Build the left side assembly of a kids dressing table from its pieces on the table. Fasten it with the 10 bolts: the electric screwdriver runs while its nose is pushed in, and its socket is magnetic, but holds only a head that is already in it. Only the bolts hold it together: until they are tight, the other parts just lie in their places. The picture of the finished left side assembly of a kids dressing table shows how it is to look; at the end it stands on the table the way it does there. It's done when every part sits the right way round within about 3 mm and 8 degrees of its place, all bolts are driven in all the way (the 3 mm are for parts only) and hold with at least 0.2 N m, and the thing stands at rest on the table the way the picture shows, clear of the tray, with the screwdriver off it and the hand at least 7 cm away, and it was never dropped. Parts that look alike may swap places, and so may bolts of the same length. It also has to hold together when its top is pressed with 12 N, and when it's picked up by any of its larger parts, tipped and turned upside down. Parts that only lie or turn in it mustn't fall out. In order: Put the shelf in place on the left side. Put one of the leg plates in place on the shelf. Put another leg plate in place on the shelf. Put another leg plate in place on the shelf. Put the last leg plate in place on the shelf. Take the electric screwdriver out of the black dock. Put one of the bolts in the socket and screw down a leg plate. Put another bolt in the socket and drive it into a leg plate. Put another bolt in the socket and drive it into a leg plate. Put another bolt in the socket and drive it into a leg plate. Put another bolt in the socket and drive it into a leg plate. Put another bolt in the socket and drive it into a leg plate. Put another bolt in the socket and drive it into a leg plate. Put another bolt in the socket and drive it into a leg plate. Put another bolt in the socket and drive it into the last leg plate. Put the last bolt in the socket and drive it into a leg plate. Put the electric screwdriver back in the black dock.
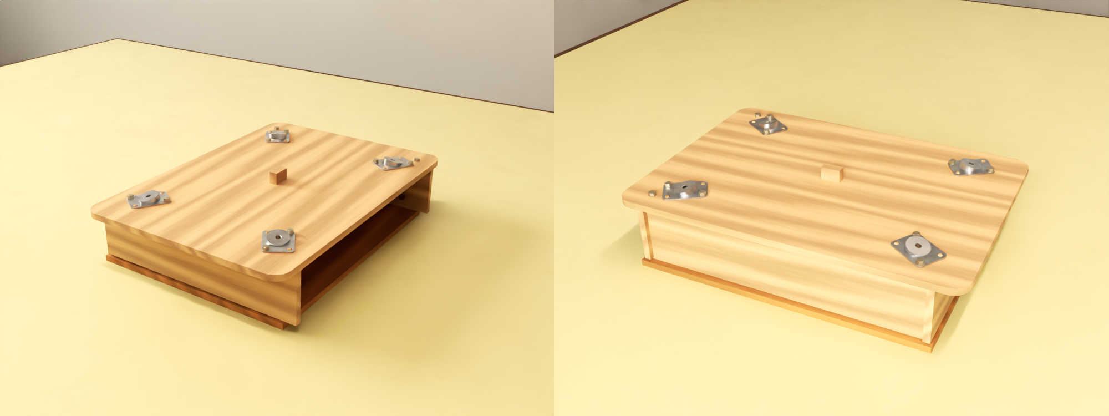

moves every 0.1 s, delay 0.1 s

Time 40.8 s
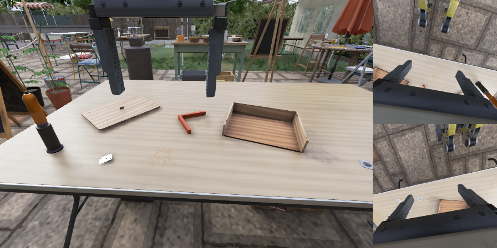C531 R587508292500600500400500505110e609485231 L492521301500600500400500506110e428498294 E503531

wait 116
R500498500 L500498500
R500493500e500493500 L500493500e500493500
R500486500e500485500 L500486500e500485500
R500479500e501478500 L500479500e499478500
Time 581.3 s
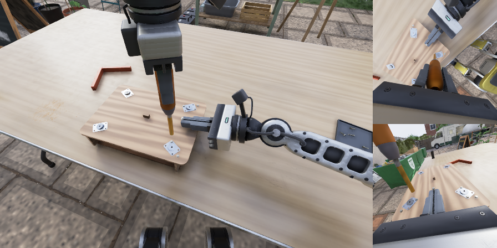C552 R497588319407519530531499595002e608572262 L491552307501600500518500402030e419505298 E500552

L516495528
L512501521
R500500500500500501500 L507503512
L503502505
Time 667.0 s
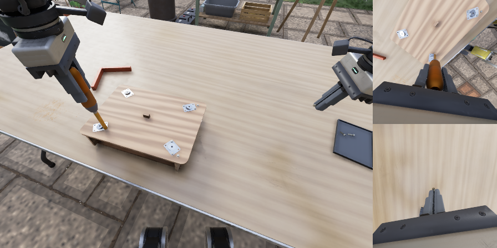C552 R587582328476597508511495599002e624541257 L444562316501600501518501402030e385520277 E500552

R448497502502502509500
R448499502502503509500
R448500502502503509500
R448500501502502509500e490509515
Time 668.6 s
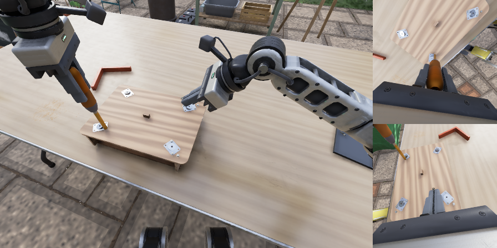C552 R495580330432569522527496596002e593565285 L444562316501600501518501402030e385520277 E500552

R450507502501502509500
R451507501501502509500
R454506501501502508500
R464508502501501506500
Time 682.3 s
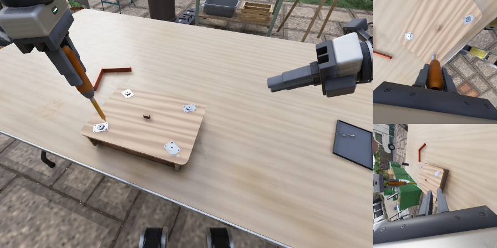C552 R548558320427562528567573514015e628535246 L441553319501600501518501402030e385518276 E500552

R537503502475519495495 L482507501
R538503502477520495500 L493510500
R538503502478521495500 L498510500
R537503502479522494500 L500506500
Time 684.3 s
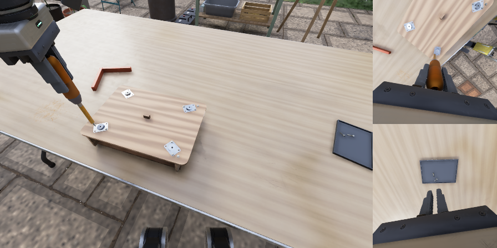C552 R624578322499600501462501408010e627535251 L436558319501600501518501402030e382520273 E500552

R502527500
R500528500500500500500
R500528500
R500528501
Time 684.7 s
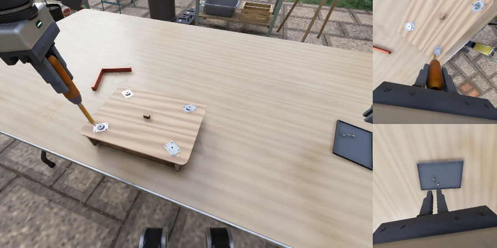C552 R625590322500600500460500408010e627537250 L436558319501600501518501402030e382520273 E500552

R500527500
R500522500
R500515500
R500508500
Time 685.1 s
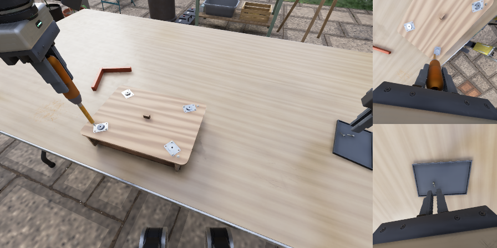C552 R624601322499600500460500408010e627540250 L436558319501600501518501402030e382520273 E500552

hold
hold
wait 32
L500500500
L500502501
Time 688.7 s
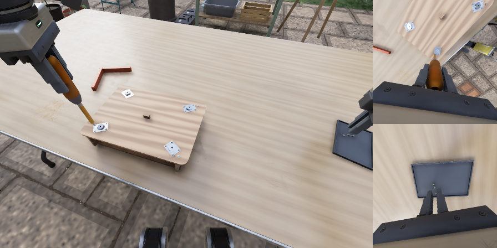C552 R625602322500600500460500408010e626540251 L436558319501600501518501402030e382520273 E500552

hold
L501501500
L501501501
L501500502
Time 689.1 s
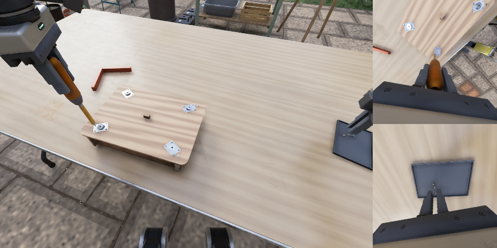C552 R625602322500600500460500408010e626540251 L436559319501600501518501402030e382520273 E500552

L500499501
L498499499
L498500497
L501500497
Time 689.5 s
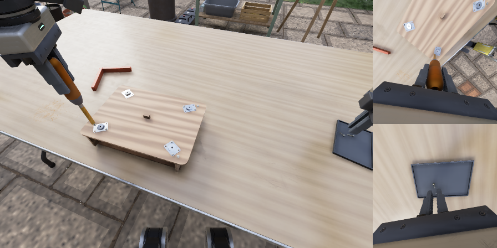C552 R624602322500600500460500408010e626540251 L436559319501600501518500402030e382520273 E500552

L503499499
L503499501
L501499503
L498499503
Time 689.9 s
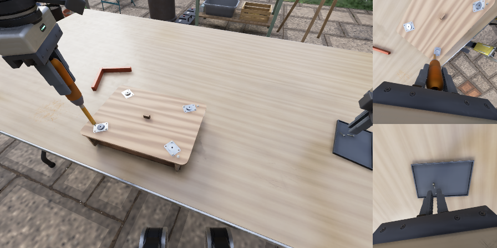C552 R625602322500600500460500408010e626540251 L436559319501600501518501402030e383520273 E500552

L497499500
L498499497
L501499497
L503500498
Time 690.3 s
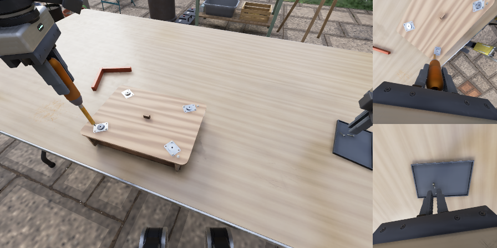C552 R625602322500600500460500408010e626540251 L436559319501600501518501402030e382521273 E500552

L503500501
L501499503
L499499502
L498499500
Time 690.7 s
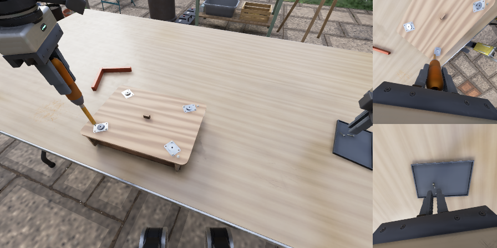C552 R625602322500600500460500408010e626540251 L436559319501600500518500402030e383520273 E500552

L498500499
L500501499
hold
hold
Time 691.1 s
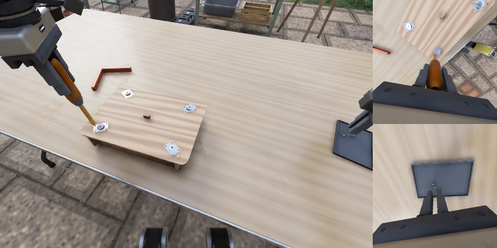C552 R625602322500600500460500408010e626540251 L436560319501600501518501402030e382521273 E500552

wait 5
L500502500
L500504500
L500506500
L500507500
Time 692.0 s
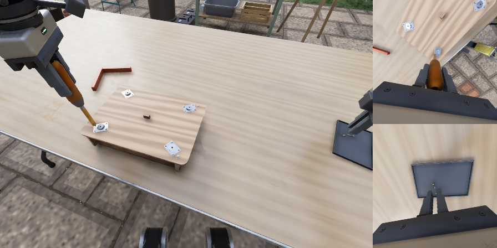C552 R624602322500600501460500408010e626540251 L436560319501600501518501402030e382521273 E500552

L500507500
hold
hold
R500500500
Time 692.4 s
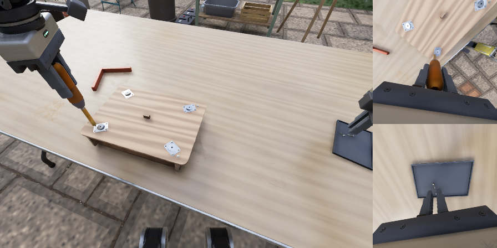C552 R624602322500600501460500408010e626540251 L436561319501600501518501402030e382521273 E500552

Le500507501
L500506500
hold
L500506500
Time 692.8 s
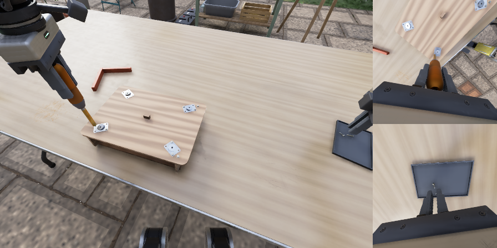C552 R625602322500600501460500408010e626540251 L436562319501600501518501402030e382523273 E500552

L500507500
hold
hold
hold
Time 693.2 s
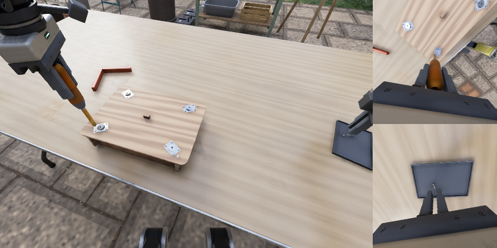C552 R625603322500600501460500408010e626540251 L436562319501600501518501402030e382523273 E500552

hold
L500507500
hold
hold
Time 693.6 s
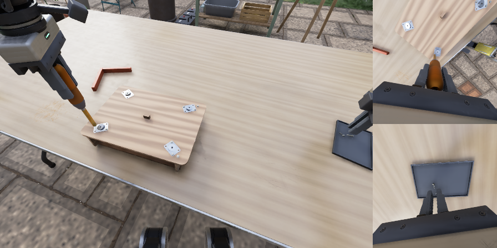C552 R624602322500600501460500408010e626540251 L436562319501600501518501402030e382523273 E500552

L500507500
hold
L500507500
hold
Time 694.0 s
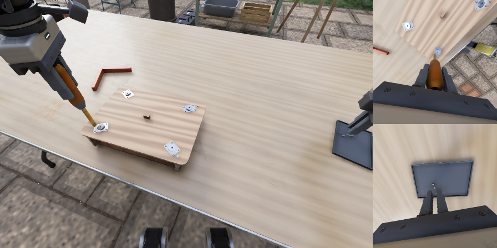C552 R624602322500600501460500408010e626540251 L436562319501600501518501402030e382523273 E500552

L500507501
hold
L500507500
L500507500
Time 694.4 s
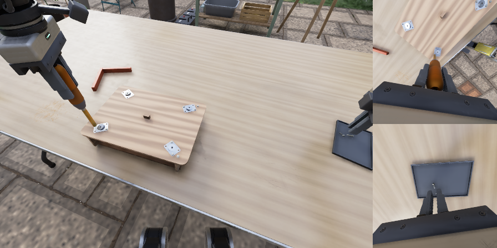C552 R624602322500600501460500408010e626540251 L436562319501600501518501402030e382523274 E500552

hold
L500508500
hold
hold
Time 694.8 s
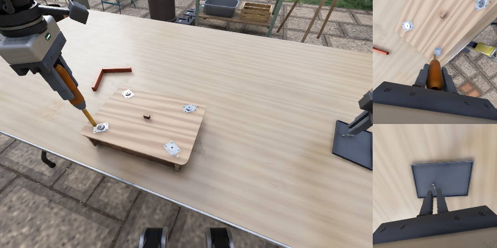C552 R624602322500600501460500408010e626540251 L436563319501600501518501402030e382524273 E500552

hold
hold
hold
hold
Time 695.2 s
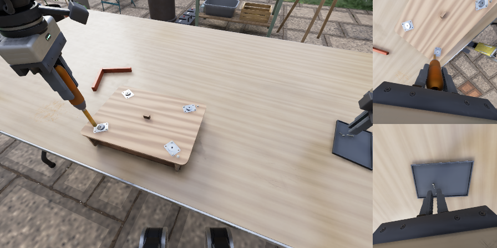C552 R624602322500600501460500408010e626540251 L436563319501600501518501402030e382524273 E500552

hold
hold
L500507500
L500508500
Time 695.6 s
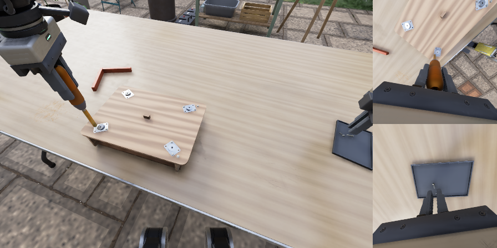C552 R624602322500600501460500408010e626540251 L436563319501600501518501402030e382524273 E500552

hold
hold
hold
hold
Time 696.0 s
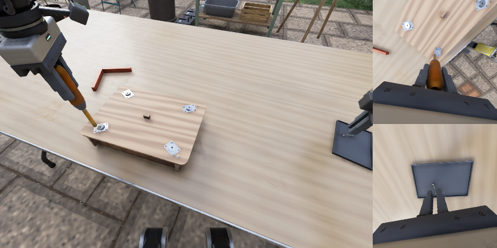C552 R624602322500600501460500408010e626540251 L436563319501600501518501402030e382524273 E500552

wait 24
R502503499
R507507497
R510510496
R507510497
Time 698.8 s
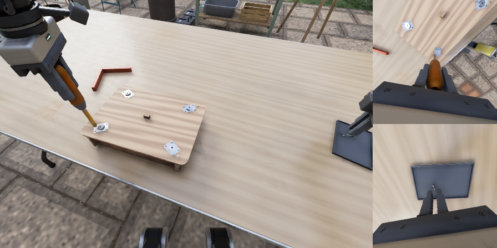C552 R626604322500600501460500408010e626540250 L436563319501600501518501402030e382524273 E500552

R503509499
R501509500500500499500
R500508501
hold
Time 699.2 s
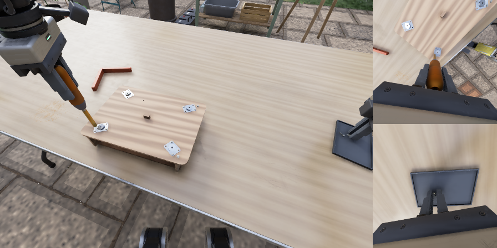C552 R628608321500600501460501408010e626541250 L436563319501600501518501402030e382524273 E500552

hold
R500502501500500500496
hold
R500502501500500500497
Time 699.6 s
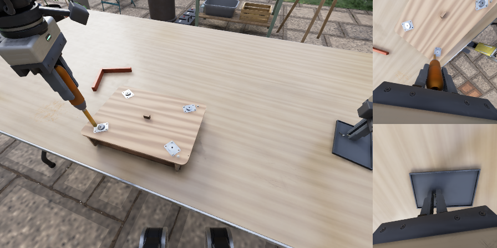C552 R628609321500600501460501408006e626541250 L436563319501600501518501402030e382524273 E500552

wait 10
R500501501
R500498501
R500494500
R502495499
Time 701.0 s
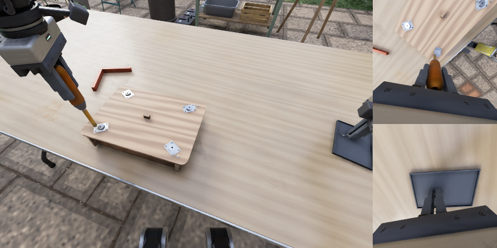C552 R628608321500600500460500408006e626541250 L436563319501600501518501402030e382524273 E500552

R505499498
R504503499
R501505500
R500504500
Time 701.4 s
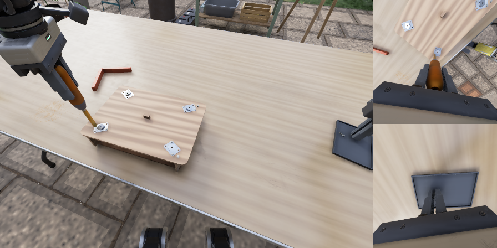C552 R630608320500600501460501408006e627540249 L436563319501600501518501402030e382524273 E500552

R500502500500500500514
R500501501500500500504
R499500501
hold
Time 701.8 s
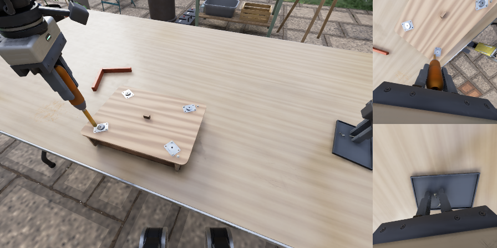C552 R630609320500600501460501408010e627541249 L436563319501600501518501402030e382524273 E500552

hold
R499493501
R497485502
R493485504
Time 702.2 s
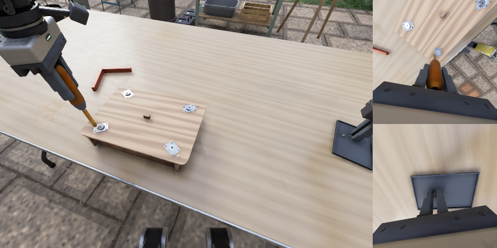C552 R629607320500600501460501408010e627540249 L436563319501600501518501402030e382524273 E500552

R489490505
R491495504
hold
hold
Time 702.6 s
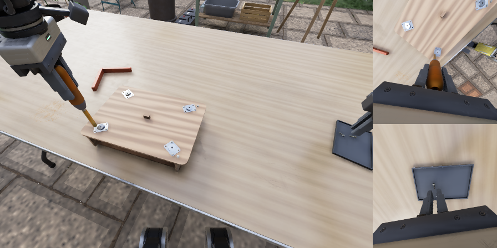C552 R626602322500600501460501408010e627540250 L436563319501600501518501402030e382524273 E500552

hold
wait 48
R500503501500501500500
R502509500500504500500
R502512499499505500500
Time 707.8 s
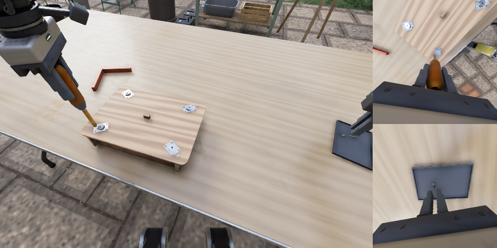C552 R626603322500600501459501409010e626540250 L436563319501600501518501402030e382524273 E500552

R501511500
R501509500
R501508500
R500506501
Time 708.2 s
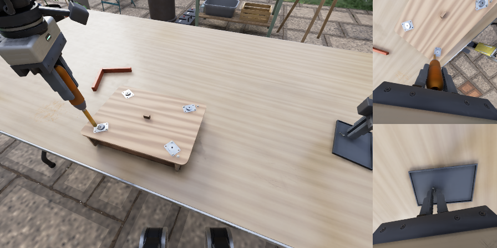C552 R627608321500600500456500410010e626542250 L436563319501600501518501402030e382524273 E500552

R499503501
hold
R499502501500500500496
hold
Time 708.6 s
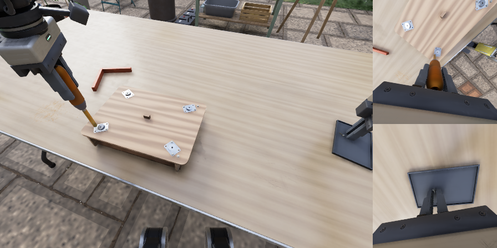C552 R627609321500600500456500410010e626542251 L436563319501600501518501402030e382524273 E500552

hold
R499502500500500500497
hold
hold
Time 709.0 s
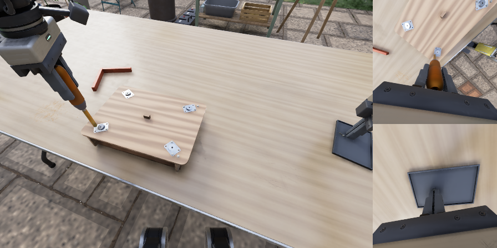C552 R627609321500600501456501410002e626542251 L436563319501600501518501402030e382524273 E500552

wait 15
R499498501
R498488501
R493477501501496501500
R478474502503487503500
R464475503504480505500
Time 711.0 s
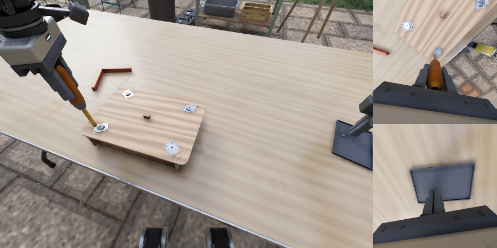C552 R624602321499600502460501408002e627539249 L436563319501600501518501402030e382524273 E500552

R456476505505475506500
R453476505505473506500
R451476504505473507500
R451477503505473507500
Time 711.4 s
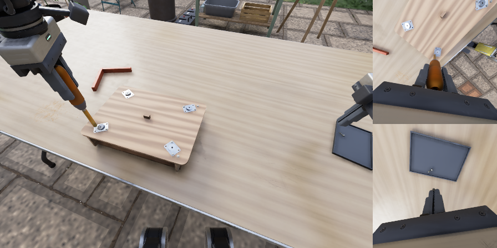C552 R608593323490599507492506400002e627538249 L436563319501600501518501402030e382524273 E500552

R450480503506472507500e498500510
R449483503508472506500
R448488503510472506500
R446493503511472506500
